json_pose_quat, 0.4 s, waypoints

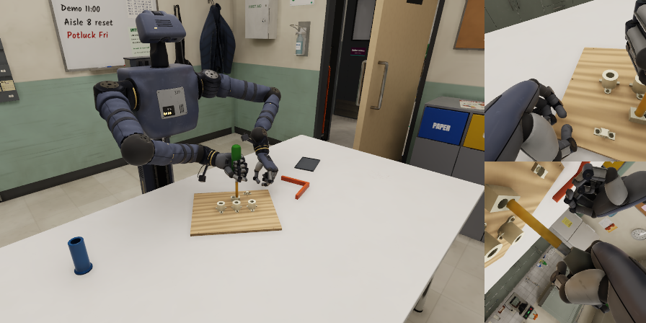R 502 42 141, 97 -24 -6, 23 96 -16, 0, tips 36 63 103, 20 34 72, 5 33 72, -9 28 69, -21 28 68. L 461 170 40, 0 -42 -91, -100 0 0, 3, tips 18 -34 107, 18 -60 108, 6 -44 74, -10 -40 66, -22 -39 59. Camera 1186 -616 624, -66 63 -41, 69 73 0
{"right": {"position": [0.502, 0.042, 0.141], "rotation": [0.670, 0.033, 0.729, -0.137], "gripper": 0.000, "thumb": [0.036, 0.063, 0.103], "index": [0.020, 0.034, 0.072], "middle": [0.005, 0.033, 0.072], "ring": [-0.009, 0.028, 0.069], "little": [-0.021, 0.028, 0.068]}, "left": {"position": [0.461, 0.170, 0.040], "rotation": [0.153, 0.689, -0.692, 0.155], "gripper": 0.003, "thumb": [0.018, -0.034, 0.107], "index": [0.018, -0.060, 0.108], "middle": [0.006, -0.044, 0.074], "ring": [-0.010, -0.040, 0.066], "little": [-0.022, -0.039, 0.059]}}

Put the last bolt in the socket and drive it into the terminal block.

{"right": {"position": [0.502, 0.042, 0.139], "rotation": [0.670, 0.034, 0.730, -0.134], "thumb": [0.034, 0.065, 0.101], "index": [0.021, 0.044, 0.056], "middle": [0.005, 0.042, 0.055], "ring": [-0.011, 0.039, 0.050], "little": [-0.021, 0.039, 0.048]}, "left": {"position": [0.461, 0.169, 0.041], "middle": [0.006, -0.044, 0.075], "ring": [-0.010, -0.039, 0.065], "little": [-0.022, -0.040, 0.060]}}
